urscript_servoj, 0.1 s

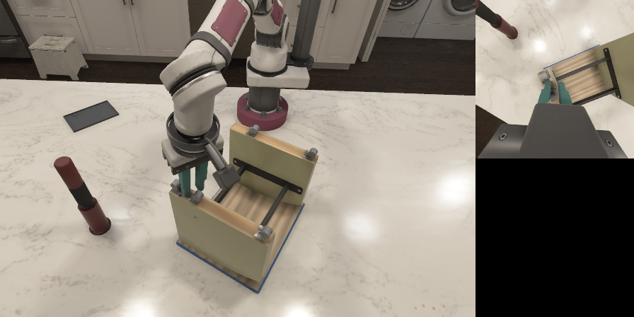R joints 15 51 49 -41 106 100, 475 -165 198, -16 -10 -98, -53 85 0, 15. Camera 796 -96 610, -69 2 -72, -1 100 4
servoj([0.2679, 0.8866, 0.8595, -0.7219, 1.8458, 1.7431])
rq_move(207)

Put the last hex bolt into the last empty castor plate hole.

servoj([0.2678, 0.8850, 0.8531, -0.7264, 1.8560, 1.7379])
rq_move(188)
